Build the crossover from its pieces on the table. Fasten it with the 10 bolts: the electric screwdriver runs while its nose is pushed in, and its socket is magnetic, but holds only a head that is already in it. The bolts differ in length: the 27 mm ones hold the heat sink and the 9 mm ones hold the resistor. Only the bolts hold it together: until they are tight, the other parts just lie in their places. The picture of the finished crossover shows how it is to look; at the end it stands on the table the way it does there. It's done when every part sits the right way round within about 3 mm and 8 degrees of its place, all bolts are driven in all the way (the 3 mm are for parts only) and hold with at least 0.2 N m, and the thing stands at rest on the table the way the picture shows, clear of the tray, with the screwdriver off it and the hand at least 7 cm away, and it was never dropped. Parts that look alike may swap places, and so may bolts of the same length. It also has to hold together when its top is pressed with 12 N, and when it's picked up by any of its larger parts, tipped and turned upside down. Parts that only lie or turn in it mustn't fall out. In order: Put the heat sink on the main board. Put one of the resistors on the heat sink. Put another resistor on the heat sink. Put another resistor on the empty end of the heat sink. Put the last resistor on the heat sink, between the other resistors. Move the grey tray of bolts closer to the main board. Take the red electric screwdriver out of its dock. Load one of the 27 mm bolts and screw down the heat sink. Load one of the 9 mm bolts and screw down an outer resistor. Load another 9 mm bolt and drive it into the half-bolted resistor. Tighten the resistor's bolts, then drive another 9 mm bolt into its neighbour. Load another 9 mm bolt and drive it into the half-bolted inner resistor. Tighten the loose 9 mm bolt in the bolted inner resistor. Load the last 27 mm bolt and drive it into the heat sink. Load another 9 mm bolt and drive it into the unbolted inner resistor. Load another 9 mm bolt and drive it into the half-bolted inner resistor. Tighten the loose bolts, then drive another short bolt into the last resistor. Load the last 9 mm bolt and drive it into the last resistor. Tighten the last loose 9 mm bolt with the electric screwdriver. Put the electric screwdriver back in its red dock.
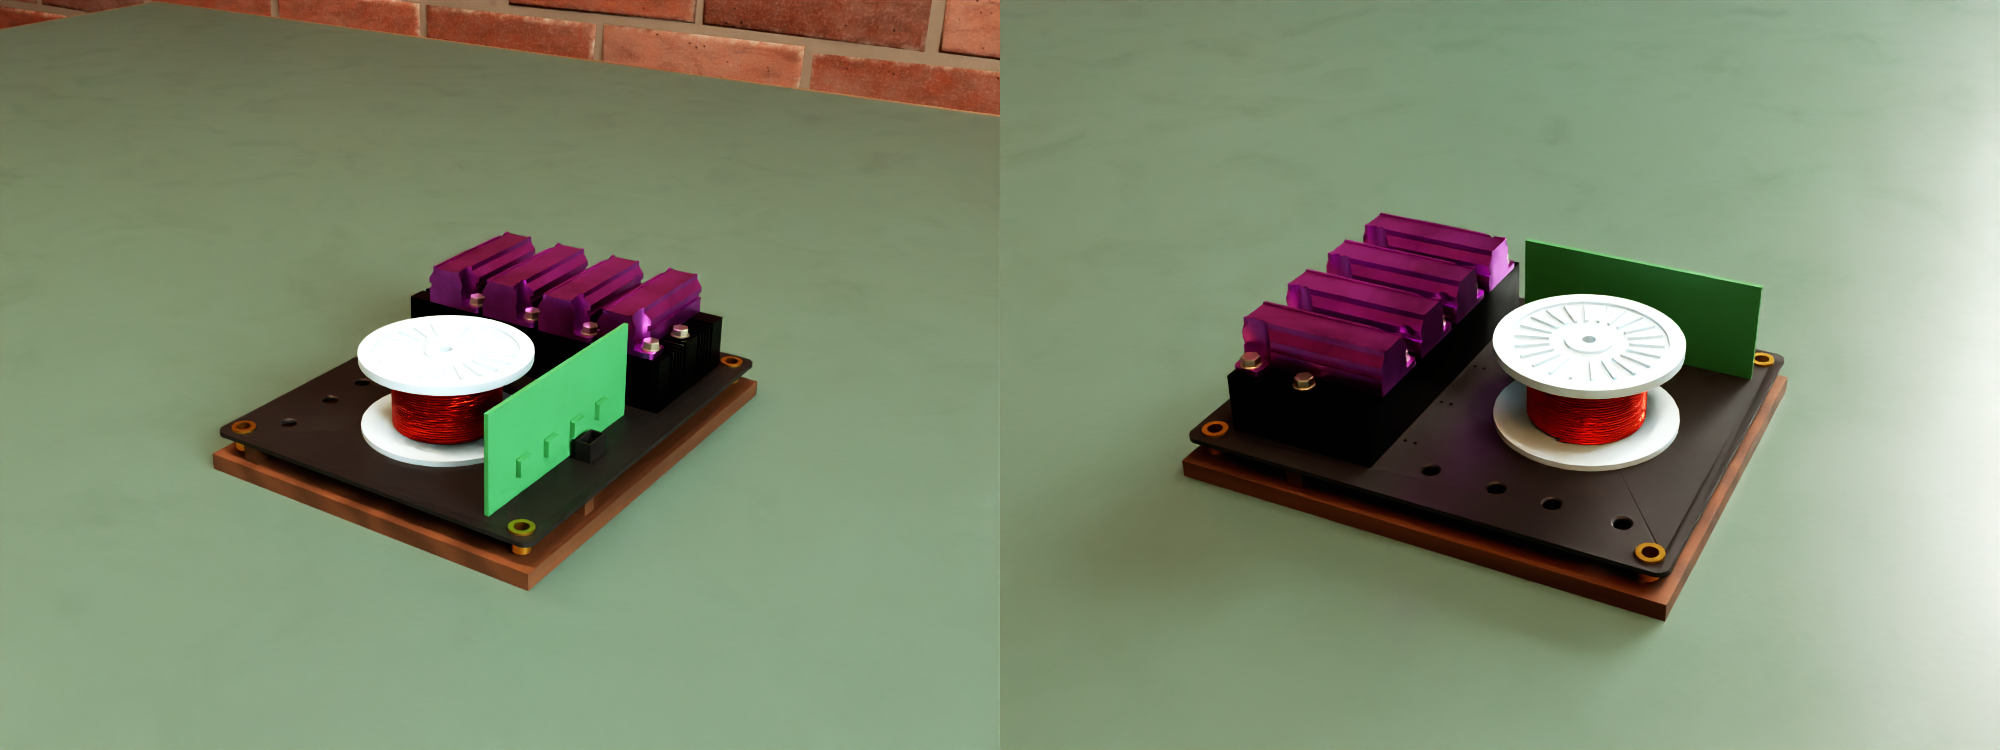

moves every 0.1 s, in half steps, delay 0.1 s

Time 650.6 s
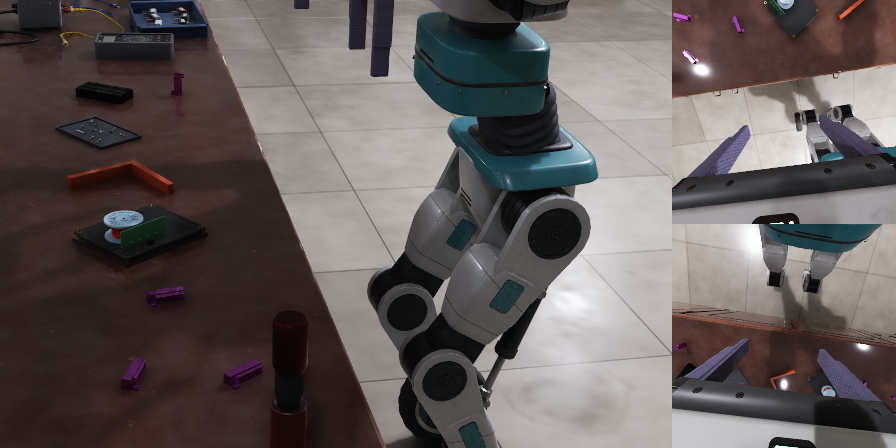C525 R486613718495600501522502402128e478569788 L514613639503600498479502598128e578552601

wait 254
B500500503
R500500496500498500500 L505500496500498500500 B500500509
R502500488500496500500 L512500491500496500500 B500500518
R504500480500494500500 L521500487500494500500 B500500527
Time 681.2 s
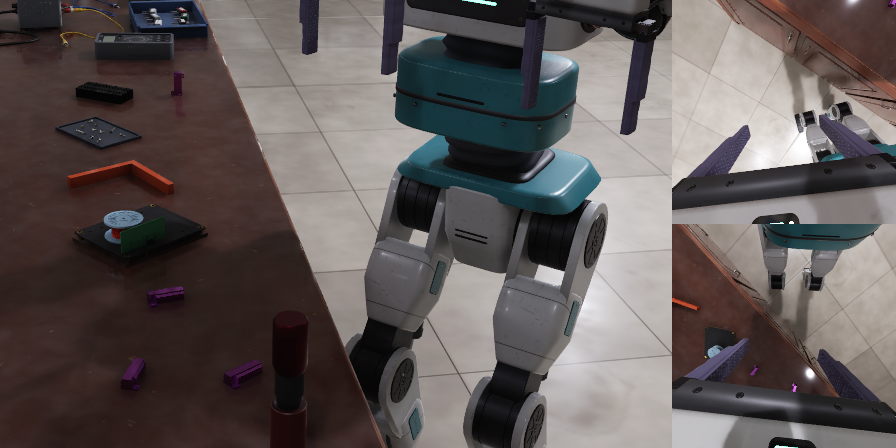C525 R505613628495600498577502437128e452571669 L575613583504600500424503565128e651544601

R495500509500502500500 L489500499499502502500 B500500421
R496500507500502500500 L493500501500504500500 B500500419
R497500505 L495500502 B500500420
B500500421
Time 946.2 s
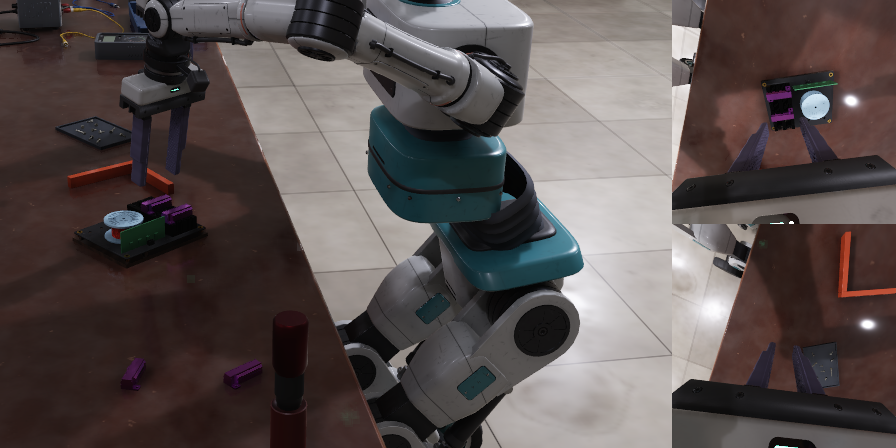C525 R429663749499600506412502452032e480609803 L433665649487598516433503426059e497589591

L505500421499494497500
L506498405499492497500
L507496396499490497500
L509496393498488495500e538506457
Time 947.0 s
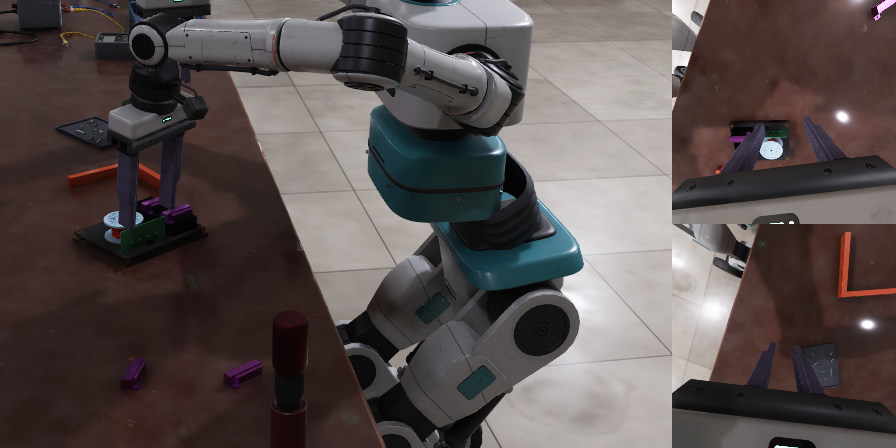C525 R429663749499600506412502452032e480609803 L435664608489599513444505417072e511593572

L508498395497484494500e520506484
L505498391496484495500
L505498391496482495500
L510504391497482494500e506526485
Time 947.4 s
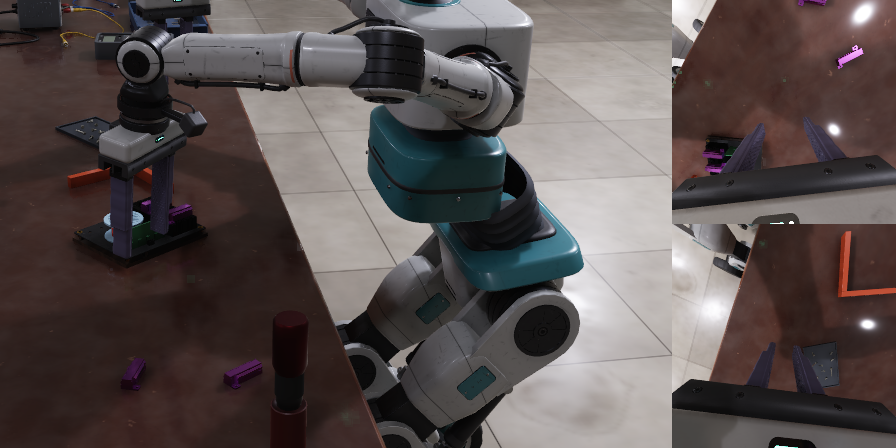C525 R429663750499600506412502452032e480609803 L437663581492599509456505410072e516596567

L510506391496482495500
L509506388496480495500
L508510390494480494500
L503518395494480494500
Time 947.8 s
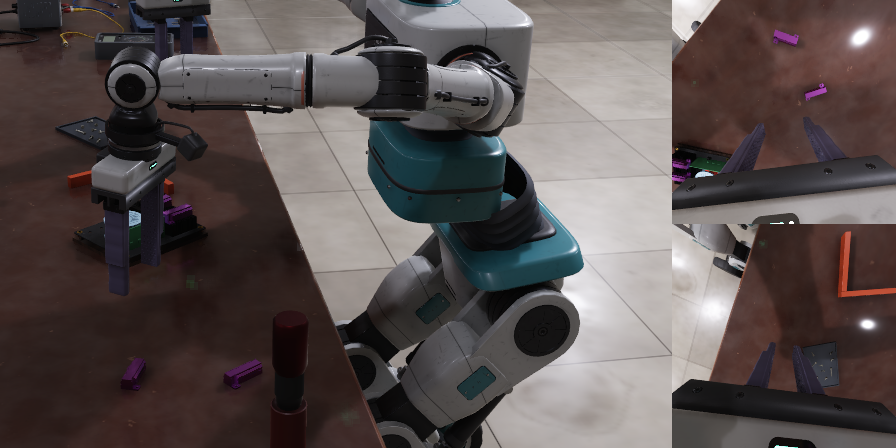C525 R429662750499600506412502452032e480609803 L439664556495600507470505405072e515601565

L502530414494482494500
L501544441495486497500
L499544468496492498500
L498534487
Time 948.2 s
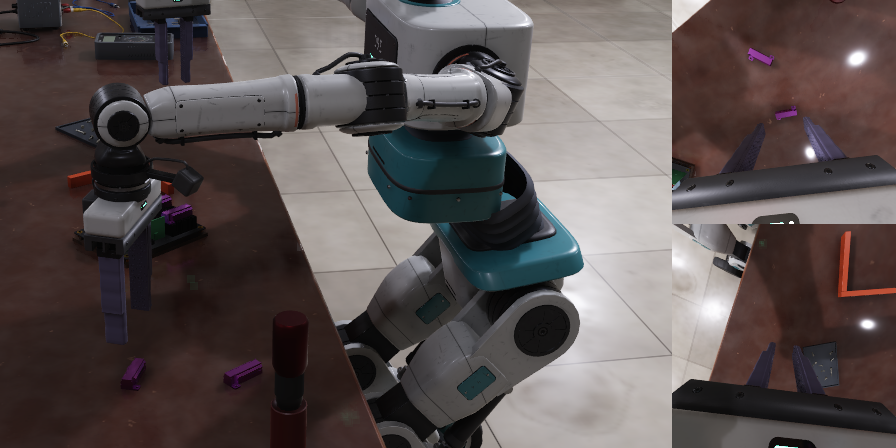C525 R429663750499600506412502452032e480609803 L440671541498600504481503402072e510606567

L496518498497500501500
L499508502
hold
hold
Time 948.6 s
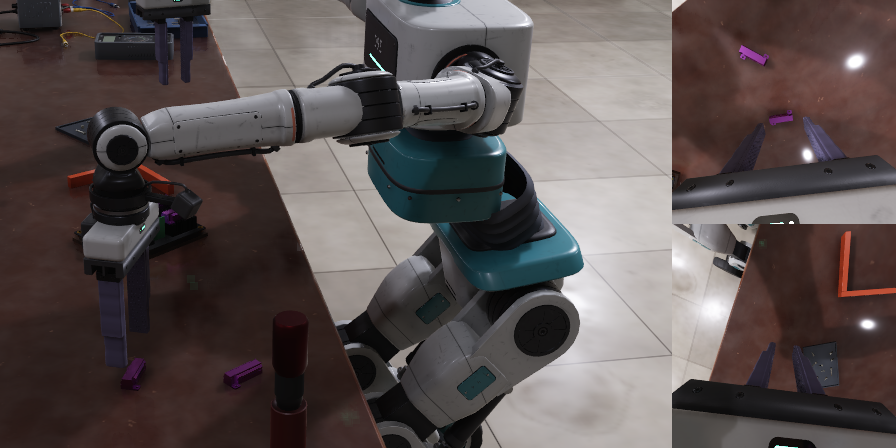C525 R429663750499600506412502452032e480609803 L440676539498600503483502402072e510608567

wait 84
L500502500
L501506503
L503512504500498500500
L501520503
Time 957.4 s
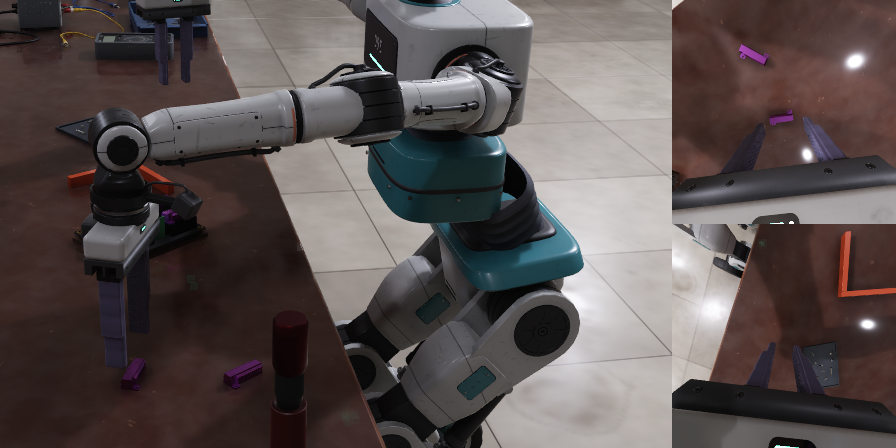C525 R429663750499600506412502452032e480609803 L439676540498600503482502402072e510609567

L501528503
L502532505
L503530504
L501526503
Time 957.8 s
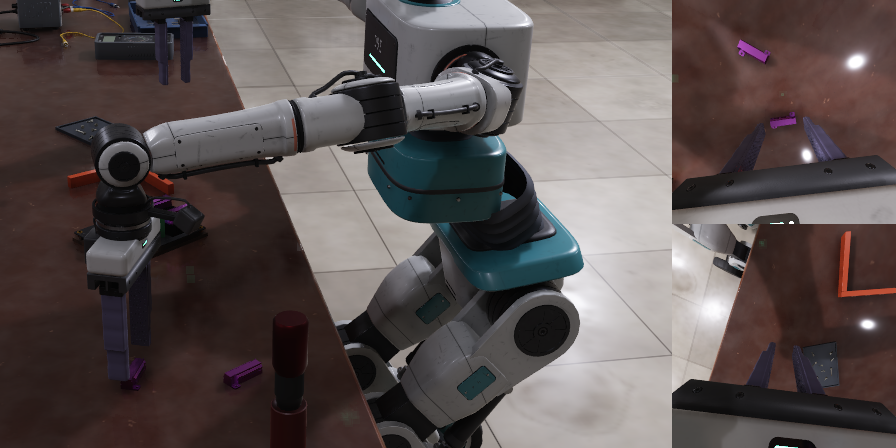C525 R429663750499600506412502452032e480609803 L440682541498600502483502401072e511610566

L499518502
L500512500
hold
L501502498500498500500
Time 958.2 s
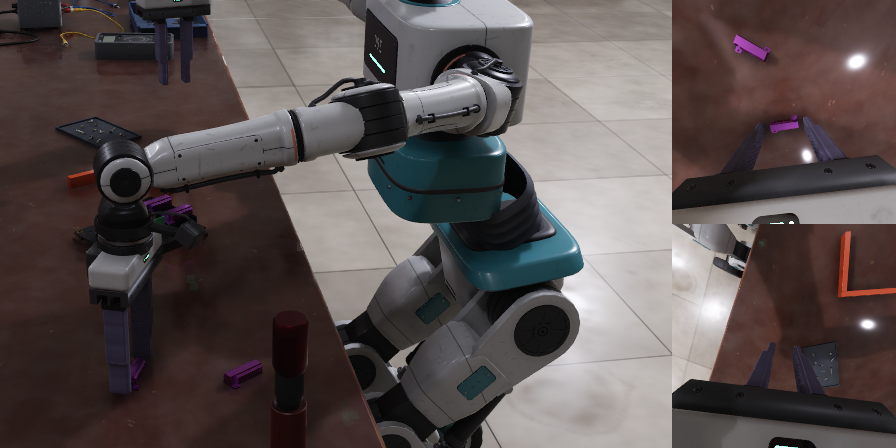C525 R429663750499600506412502452032e480609803 L440686541498600502483502401072e511612565

L500500500500498500466
L500500500
hold
hold
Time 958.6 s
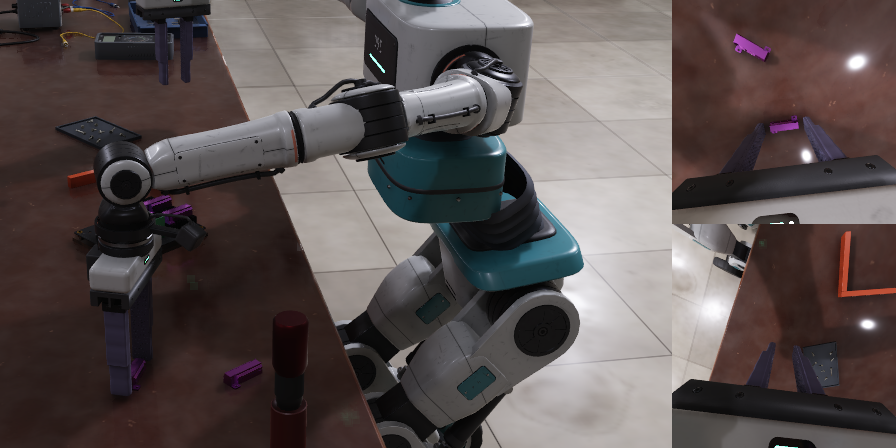C525 R429663750499600506412502452032e480609803 L440687541498600502484502401072e511612565

hold
hold
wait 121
L500494500
L500484500
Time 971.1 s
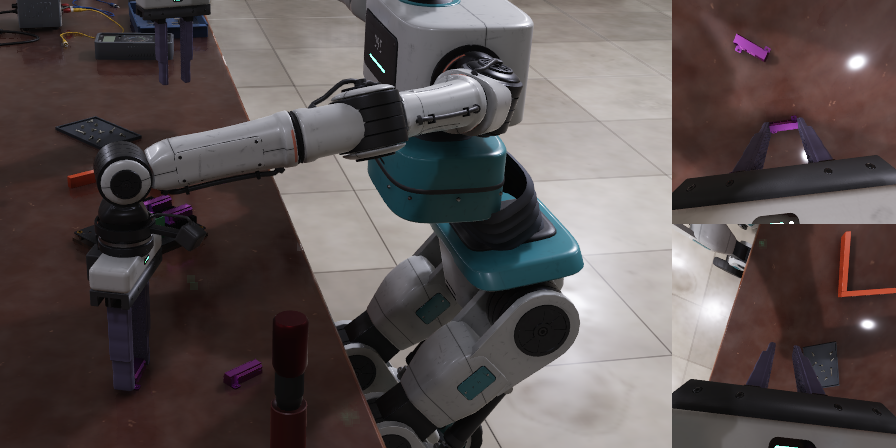C525 R429663750499600506412502452032e480609803 L440687541498600502484502401050e511612565

L498468504500502500500
L500450509500504500500
L498442533500506500500e510462503
L494448565500510500500
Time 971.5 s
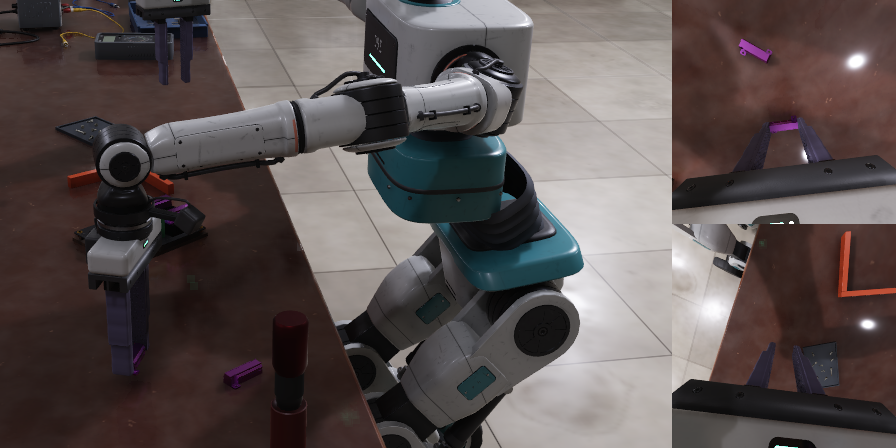C525 R429663750499600506412502452032e480609803 L440680542498600502483502402050e512609565

L489458586500514500500
L490464593501514498500
L490470597501512498500
L490478602503512499500
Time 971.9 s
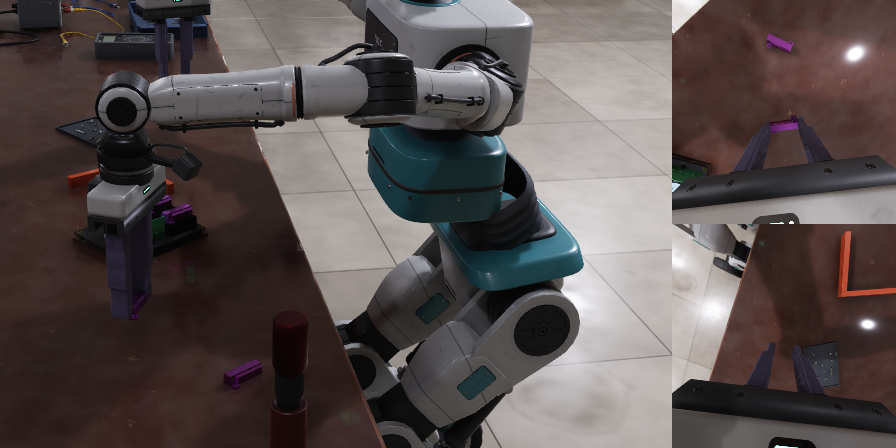C525 R429663750499600506412502452032e480609803 L438669561498600502473501404050e513600567

L490482602502514501500
L488484601500514500500e480478523
L488486601501514498500
L488486601503512499500
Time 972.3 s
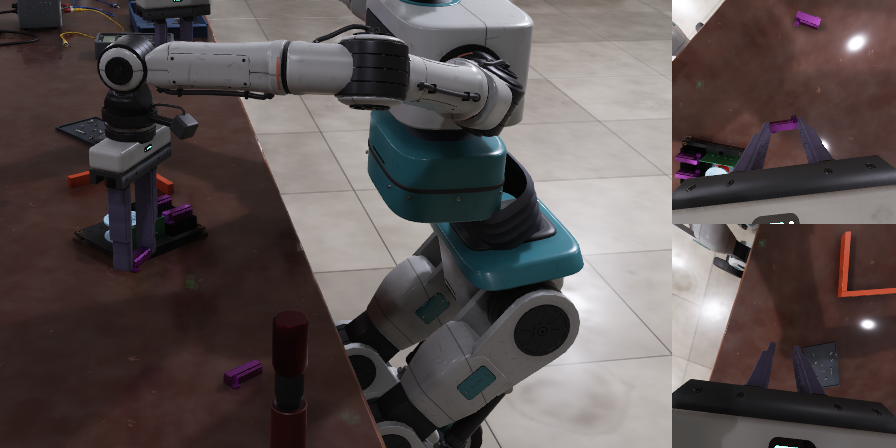C525 R429662749499600506412502452032e480609803 L435665584498600502463501407050e509596572

L488488601502512501500
L488490601500514500500e471482541
L489492603500514500500
L489492603502512501500
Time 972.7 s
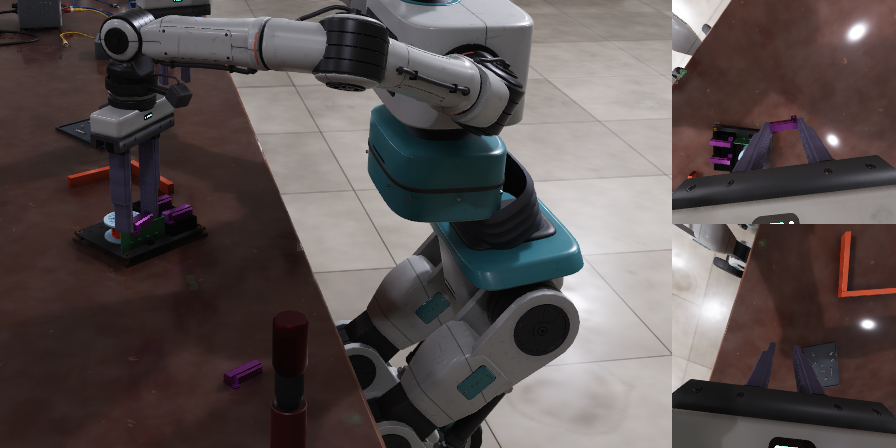C525 R429663750499600506412502452032e480609803 L433663604499600502455502411050e504593578

L490496602502514501500
L490498602501514498500
L488502601501514498500
L488506601500514500500e466496561
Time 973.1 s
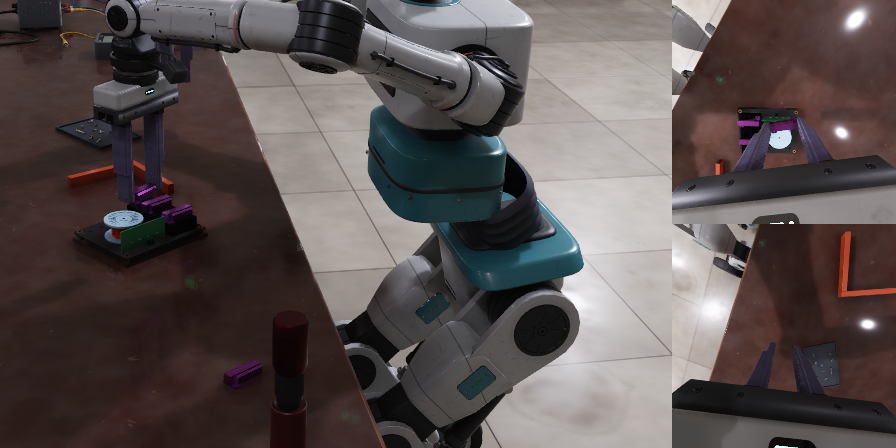C525 R429663750499600506412502452032e480609803 L430661630500600503445502417050e494592593

L489512599501514503500
L491520595502514501500
L493534574502512501500
L496546545500508500500
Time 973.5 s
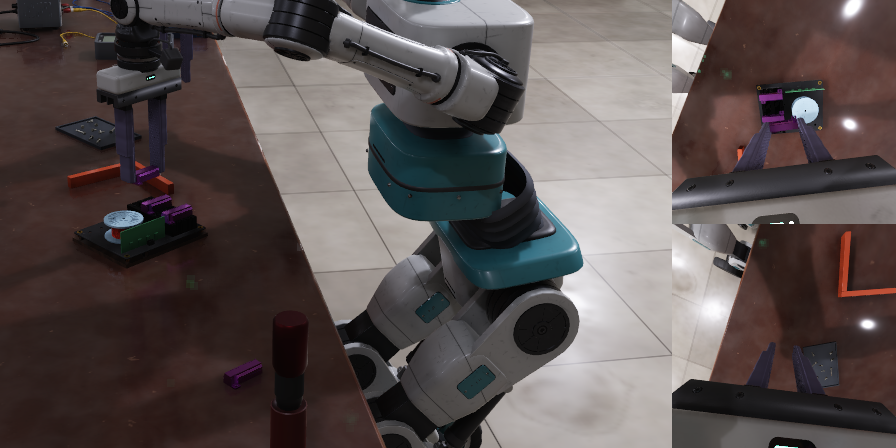C525 R429663750499600506412502452032e480609803 L428664649500600503437502422050e488593604

L497542521500504500500
L499530506502502501500
L502518501
hold
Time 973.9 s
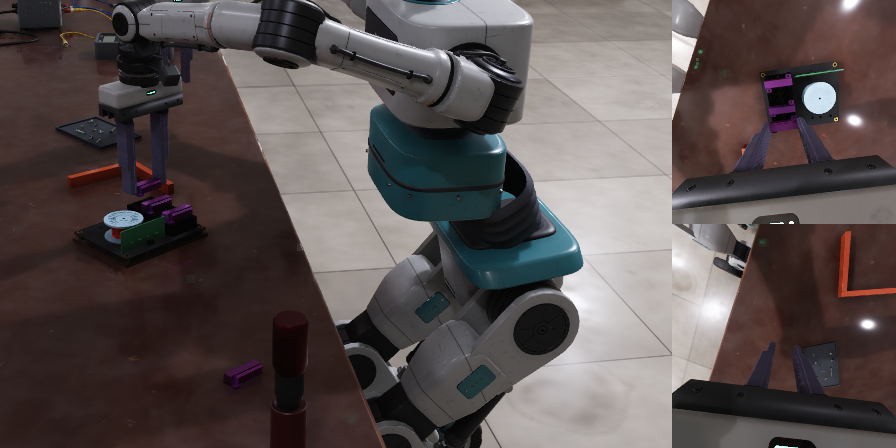C525 R429663750499600506412502452032e480609803 L427673655500600503434502425050e485597607

hold
hold
hold
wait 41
L500504500
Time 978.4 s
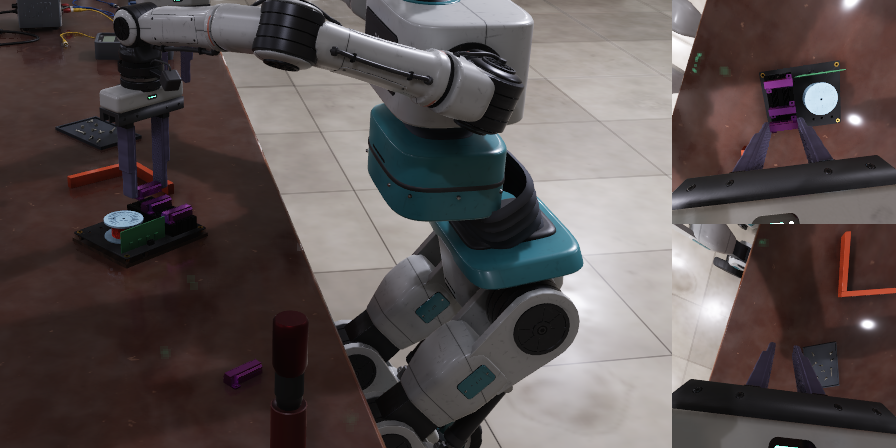C525 R429663750499600506412502452032e480609803 L427674655500600503434502425050e485597607

L498510499
L498516499
L500516500
L502512501
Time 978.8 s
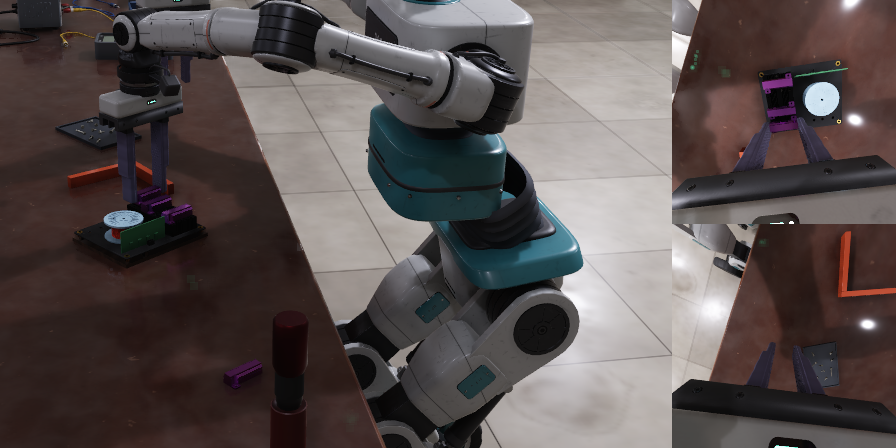C525 R429663750499600506412502452032e480609803 L427676655500600503434502425050e485598607

L500506500
hold
L498500499
L500500500
L502500501
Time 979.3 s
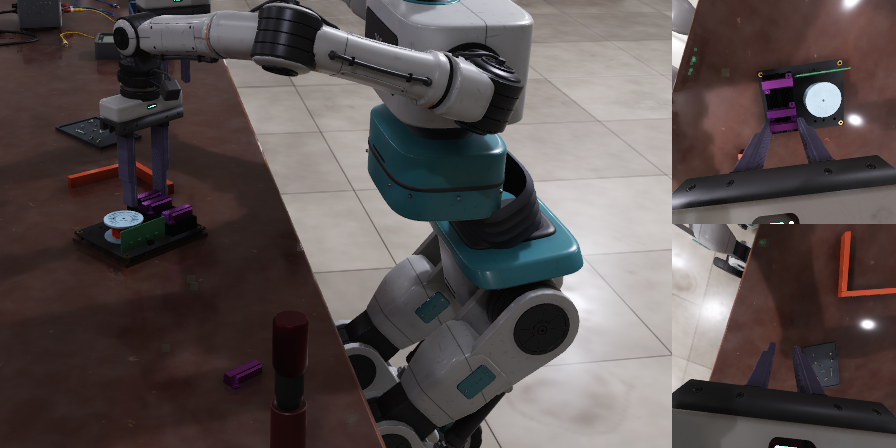C525 R429663750499600506412502452032e480609803 L427677655500600503434502425050e484599607

hold
L499502502
L500502500
L501502498
L502502501
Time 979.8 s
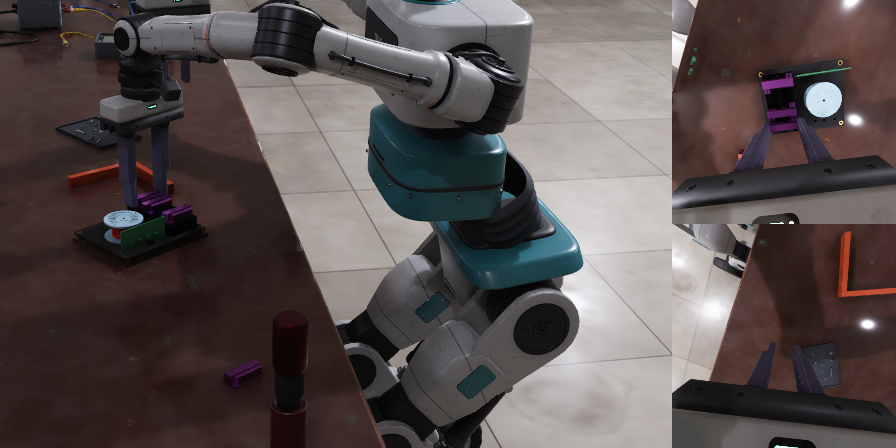C525 R429663750499600506412502452032e480609803 L427678655500600503434502425050e484599607

hold
L502502501
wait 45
L502502501500500500514
L502502501500500500508
hold
